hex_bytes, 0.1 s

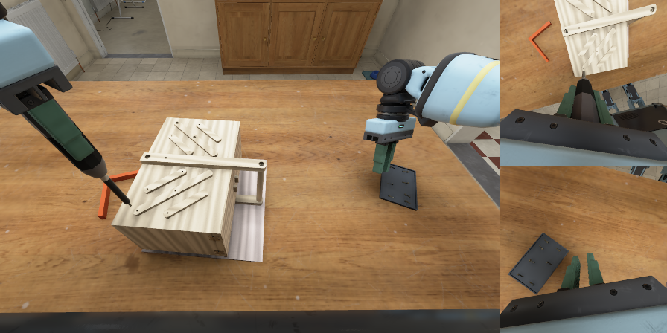R 330 412 326, 2 86 -50, -91 -19 -37, 15. L -215 175 177, 1 100 -1, 87 -1 -50, 29. Base. Camera 526, 0 78 62, 100 0 0

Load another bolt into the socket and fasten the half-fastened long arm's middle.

81677682785F793754E4A800800800800800800FF7800800800
